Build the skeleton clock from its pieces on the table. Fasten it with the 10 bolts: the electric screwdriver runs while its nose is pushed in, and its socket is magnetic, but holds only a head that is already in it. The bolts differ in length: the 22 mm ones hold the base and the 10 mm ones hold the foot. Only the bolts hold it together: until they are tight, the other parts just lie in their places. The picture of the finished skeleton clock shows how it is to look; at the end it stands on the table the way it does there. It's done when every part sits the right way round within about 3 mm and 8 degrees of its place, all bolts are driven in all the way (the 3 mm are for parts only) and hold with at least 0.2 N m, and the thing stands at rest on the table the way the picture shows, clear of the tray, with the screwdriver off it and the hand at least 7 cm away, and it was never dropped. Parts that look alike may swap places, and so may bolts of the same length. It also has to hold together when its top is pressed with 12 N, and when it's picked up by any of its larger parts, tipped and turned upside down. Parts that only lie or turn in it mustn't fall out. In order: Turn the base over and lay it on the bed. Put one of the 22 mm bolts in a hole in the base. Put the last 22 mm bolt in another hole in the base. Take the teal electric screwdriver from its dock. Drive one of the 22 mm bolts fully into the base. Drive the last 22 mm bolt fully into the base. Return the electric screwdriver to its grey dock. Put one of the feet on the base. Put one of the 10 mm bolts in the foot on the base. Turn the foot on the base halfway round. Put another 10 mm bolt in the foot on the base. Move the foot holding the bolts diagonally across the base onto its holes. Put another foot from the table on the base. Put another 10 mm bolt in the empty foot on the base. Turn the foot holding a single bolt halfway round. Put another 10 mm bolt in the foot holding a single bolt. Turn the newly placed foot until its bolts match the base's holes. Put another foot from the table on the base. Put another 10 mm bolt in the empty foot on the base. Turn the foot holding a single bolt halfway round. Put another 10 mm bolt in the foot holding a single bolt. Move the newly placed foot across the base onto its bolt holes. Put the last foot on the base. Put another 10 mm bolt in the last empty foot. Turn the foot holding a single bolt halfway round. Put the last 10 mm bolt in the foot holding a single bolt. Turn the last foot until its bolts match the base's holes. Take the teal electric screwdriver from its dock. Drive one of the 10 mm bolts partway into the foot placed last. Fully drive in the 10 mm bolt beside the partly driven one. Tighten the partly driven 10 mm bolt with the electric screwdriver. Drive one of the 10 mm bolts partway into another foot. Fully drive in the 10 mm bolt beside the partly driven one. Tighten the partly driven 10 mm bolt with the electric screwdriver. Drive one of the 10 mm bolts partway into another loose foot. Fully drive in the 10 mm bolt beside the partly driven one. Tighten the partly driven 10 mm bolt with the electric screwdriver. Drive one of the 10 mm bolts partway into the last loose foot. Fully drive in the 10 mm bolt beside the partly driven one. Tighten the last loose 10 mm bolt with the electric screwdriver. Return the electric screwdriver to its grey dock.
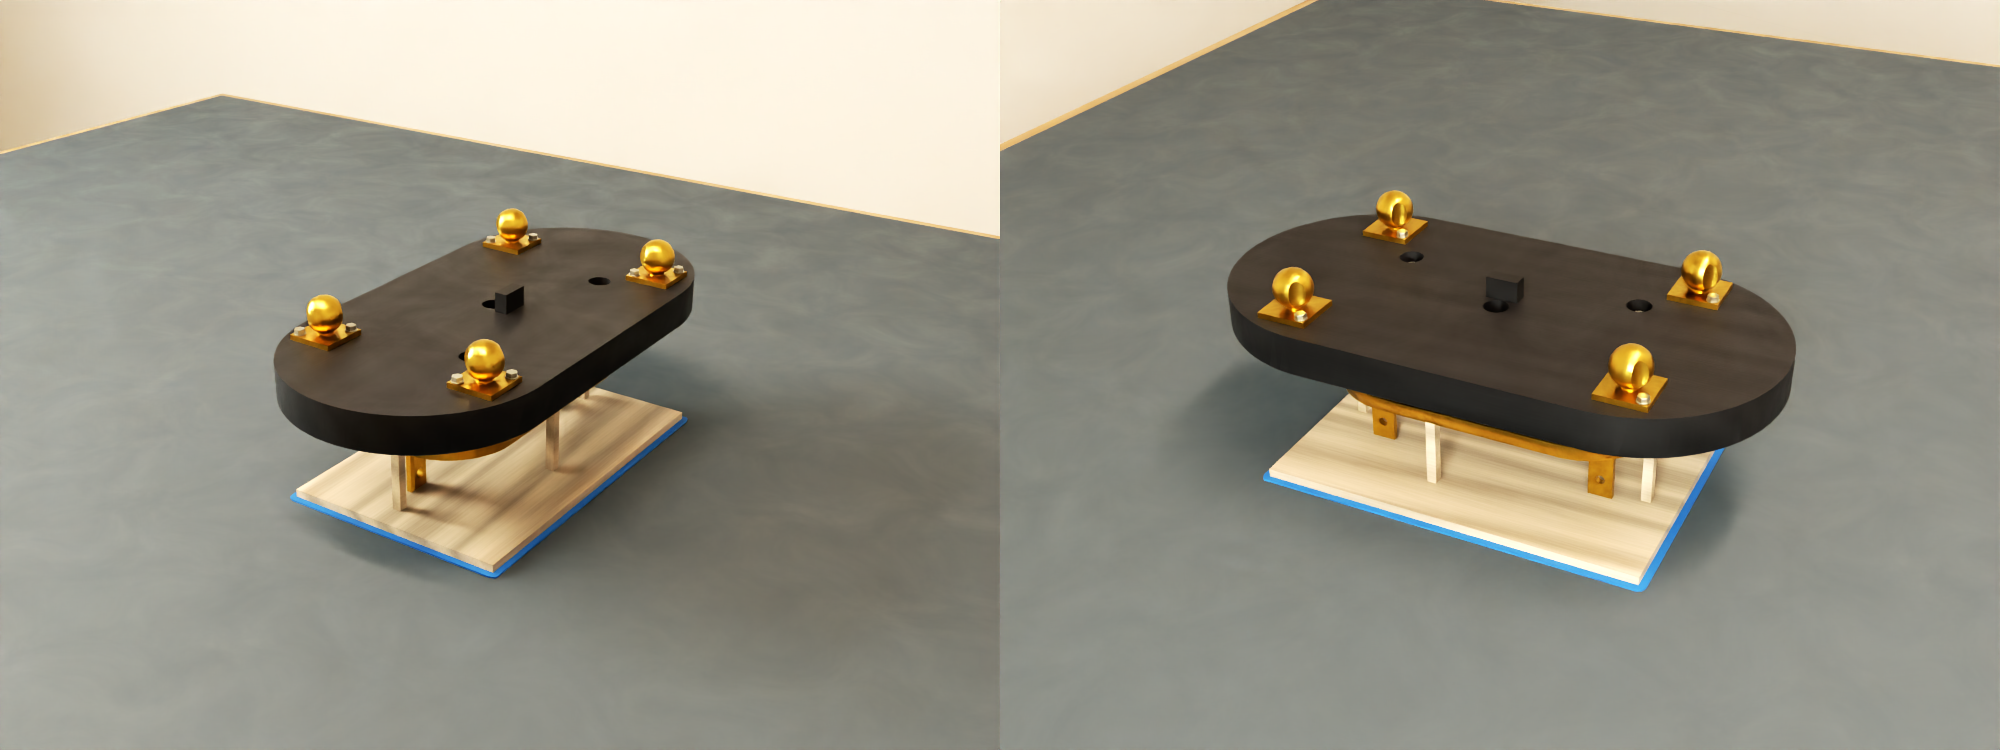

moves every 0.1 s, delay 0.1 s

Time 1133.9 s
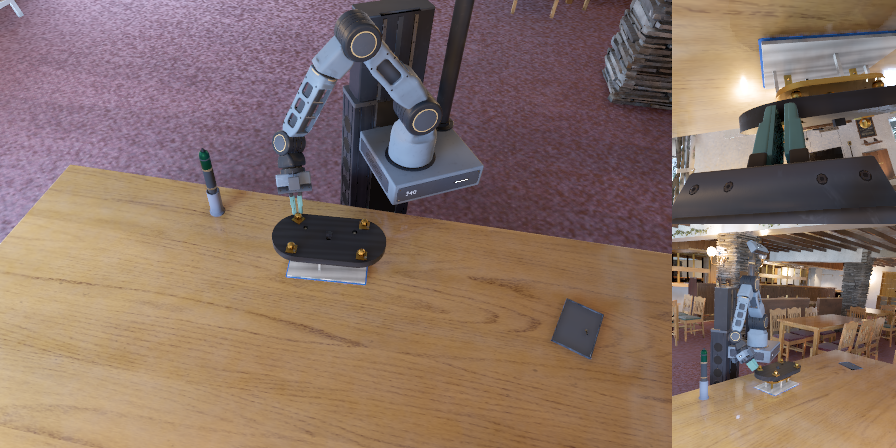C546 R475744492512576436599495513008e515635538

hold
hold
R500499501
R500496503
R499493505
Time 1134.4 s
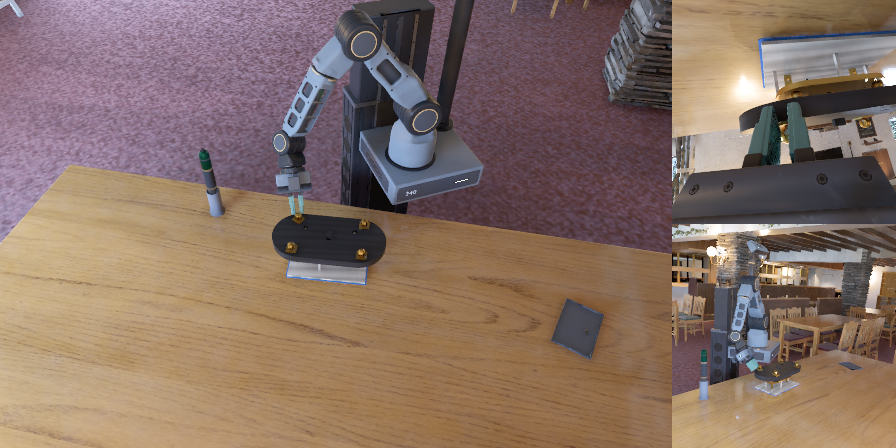C546 R475743493512576436599495513012e515635538

R498493506
R498494505
hold
hold
hold
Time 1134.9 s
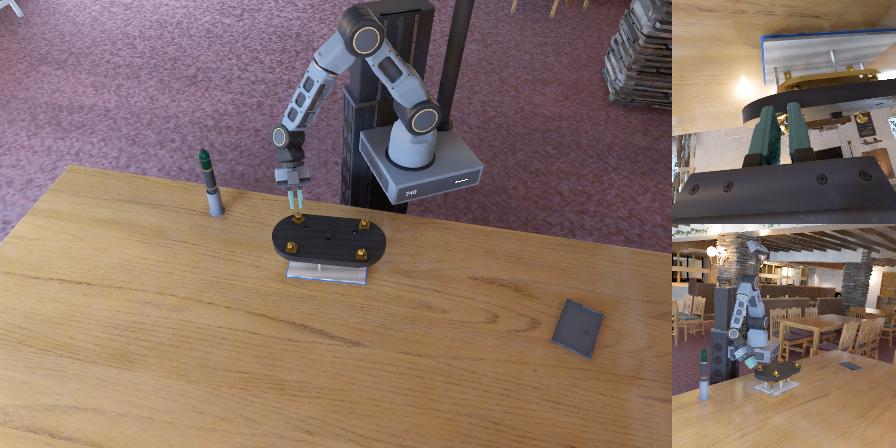C546 R475741495512576436599495513012e516634540

hold
hold
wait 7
R500500500500500500504
R501497499
R502492497501499500500
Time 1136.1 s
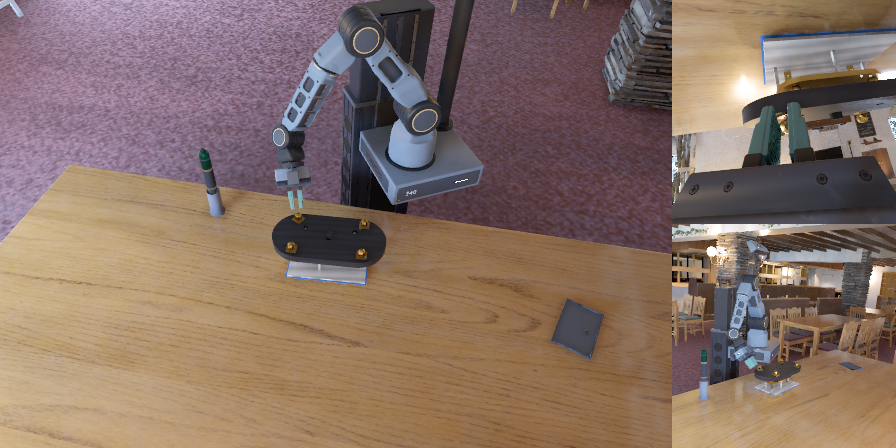C546 R475741495512576436599495513012e516634540

R504483493503496500500
R507474490506494499504
R511478490511493497500
R513489492517494496504
R510498494522496497500
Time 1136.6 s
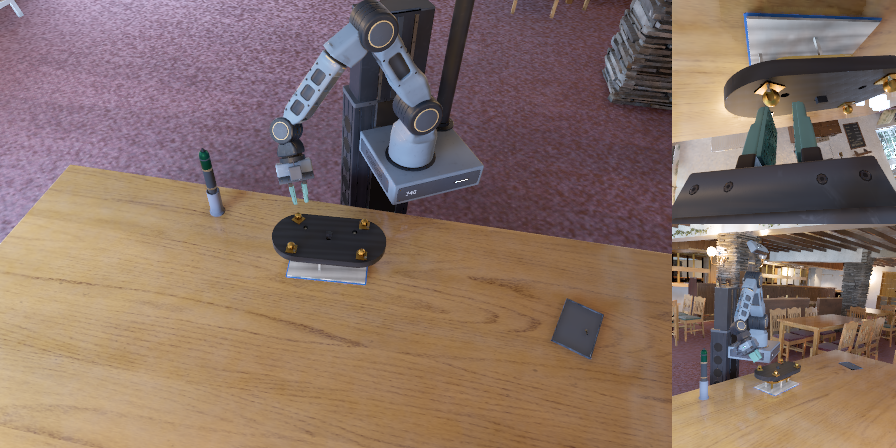C546 R479731491520583448597490521024e524629538

R505500496524498501504
R499503497523501505500
R494507497522503509504
R490508494519504513500
R488505491515504515500
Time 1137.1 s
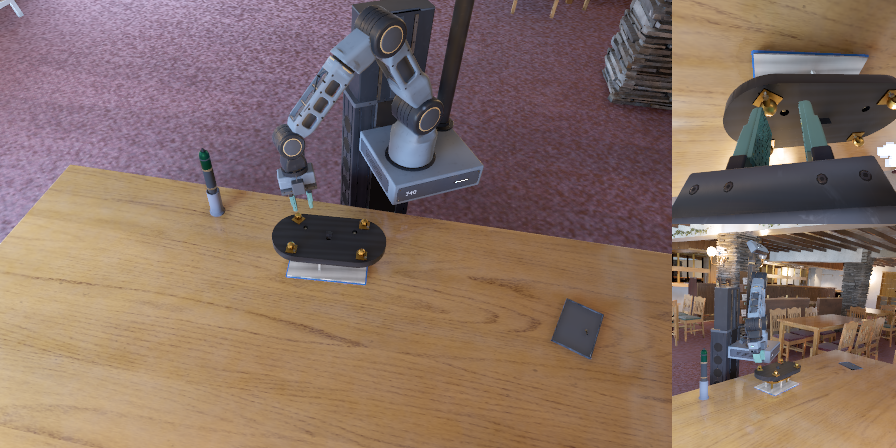C546 R479733488513599488598489515032e527629531

R491505493509502511500
R496506497504501504500
R499505500
hold
hold
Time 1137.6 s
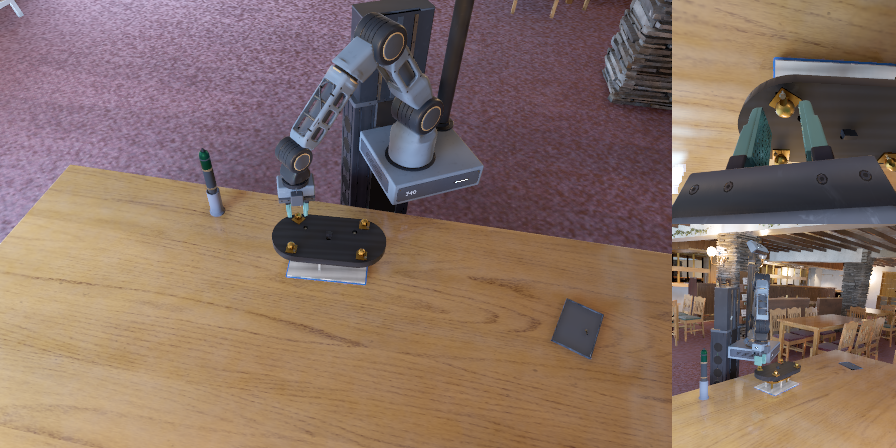C546 R476736486500600500599500512032e527631526

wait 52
R500501500
R500504500
R501507500
R501509500
R500509500
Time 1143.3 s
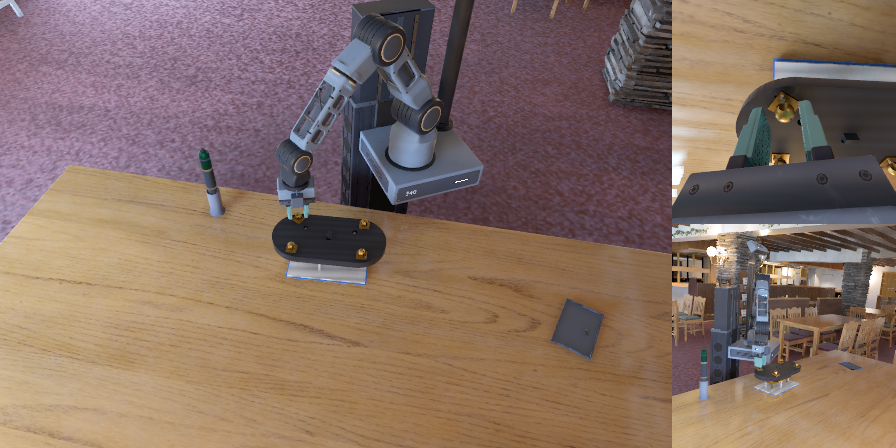C546 R476738486500600500599500512032e527632525

R500508500
R500506500
hold
hold
hold
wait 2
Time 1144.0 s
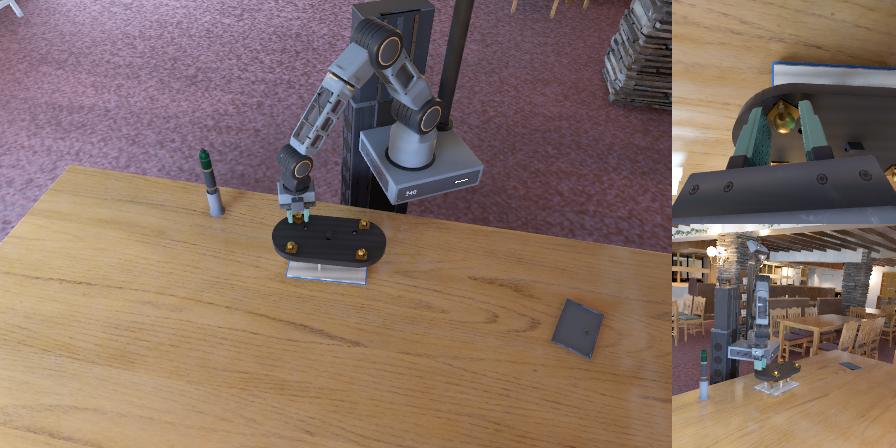C546 R476741486500600500599500512032e525633524

hold
hold
R500500500500500500496
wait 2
R500500500500500500496
hold
R500500500500500500496
hold
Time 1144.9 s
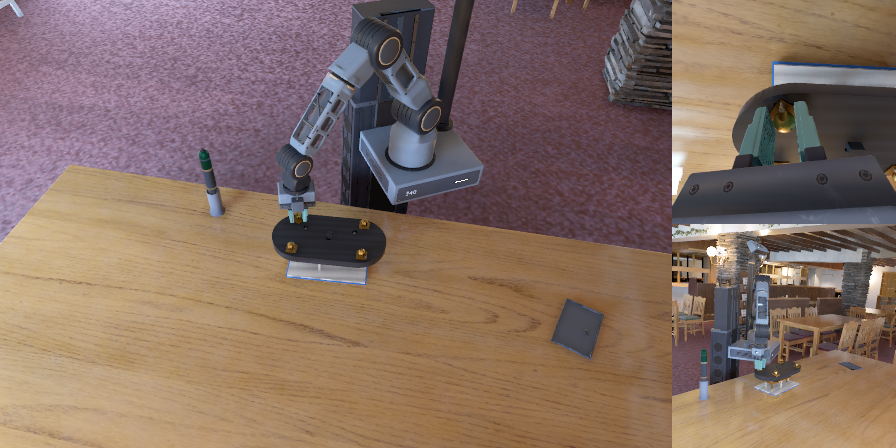C546 R476741486500600500599500512024e525633524

R500500500500500500496
hold
hold
hold
hold
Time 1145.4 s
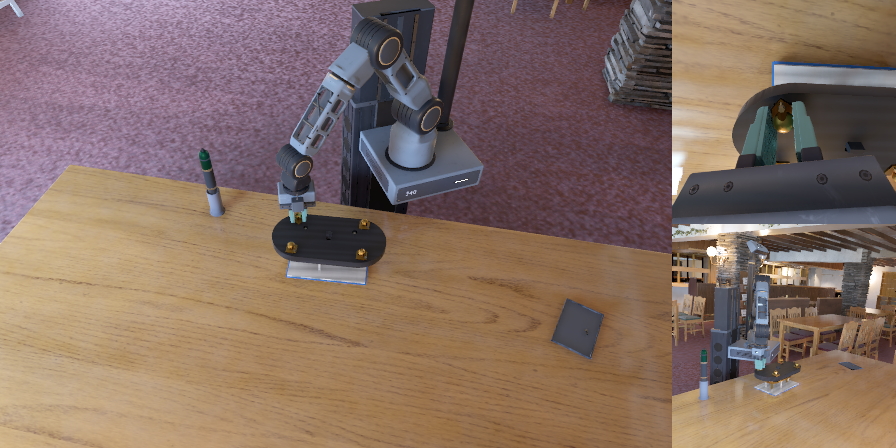C546 R476741486500600500599500512020e525633524

hold
hold
hold
hold
hold
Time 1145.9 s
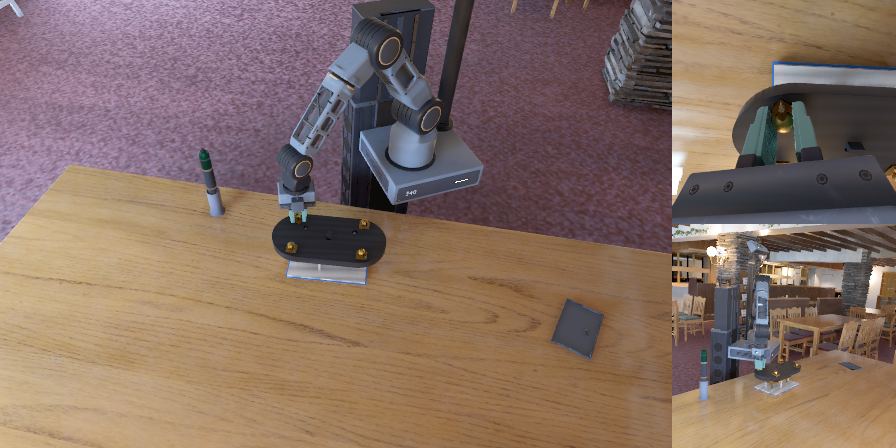C546 R476741486500600500599500512020e525633524

hold
hold
hold
hold
hold
